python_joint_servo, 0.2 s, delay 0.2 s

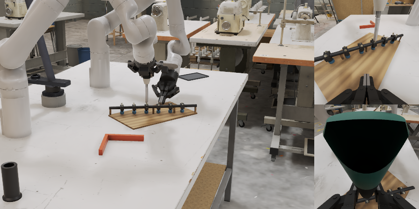R joints 43 40 40 110 -78 80 -35, 410 14 932, -19 74 -65, 97 26 1, 30. L joints 1 57 14 119 97 -67 -3, 436 138 789, 1 -82 -58, -100 -1 -1, 0. Camera 946 -1486 1326, -30 90 -31, 95 32 1
right.servo_j([0.742, 0.706, 0.699, 1.924, -1.356, 1.396, -0.606])
right.gripper.move(0.030)
left.servo_j([0.017, 0.993, 0.248, 2.082, 1.696, -1.176, -0.058])
left.gripper.move(0.000)

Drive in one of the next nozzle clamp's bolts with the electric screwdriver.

right.servo_j([0.741, 0.710, 0.698, 1.930, -1.357, 1.393, -0.599])
right.gripper.move(0.000)
left.servo_j([0.026, 1.010, 0.248, 2.082, 1.682, -1.157, -0.050])
